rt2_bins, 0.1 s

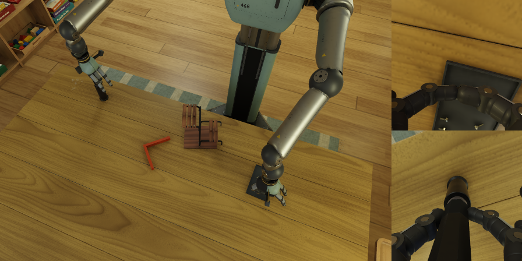R 423 -676 140, -8 2 -100, 26 97 0, 22, tips 0 -21 144, 23 77 145, 0 18 145, -23 77 145. L 637 254 28, 1 11 -99, 10 -99 -11, 0, tips 0 9 128, 23 -80 144, 0 -6 129, -23 -80 144. Base. Camera 1106 123 1143, -50 -20 -85, -37 93 0

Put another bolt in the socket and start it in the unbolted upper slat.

0 128 128 128 128 128 128 240 128 128 128 128 128 128 128 128 128 128 128 128 128 128 129 126 126 148 255 128 128 128 128 128 128 128 128 128 128 128 128 128 128 128
